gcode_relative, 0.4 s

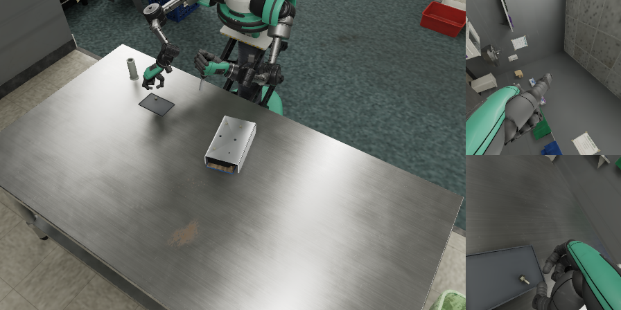R 599 -150 57, -1 3 -100, 69 -73 -3, 6, tips 17 32 106, 18 62 108, 7 44 74, -10 40 66, -21 39 60. L 620 150 422, -15 -89 44, -99 11 -12, 0, tips 67 -94 80, 21 -40 74, 5 -39 73, -11 -36 71, -27 -38 71. Base. Camera 1613 971 1349, -53 -35 -77, -55 83 -1

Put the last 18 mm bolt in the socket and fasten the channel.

T1 G91 G1 X0.2 Y-1.4 Z-6.6 A-0.1 B-0.1 C-0.4 S5.9
T2 G91 G1 X2.1 Y-0.5 Z-2.1 A-0.5 B0.2 C0.1 S0.0
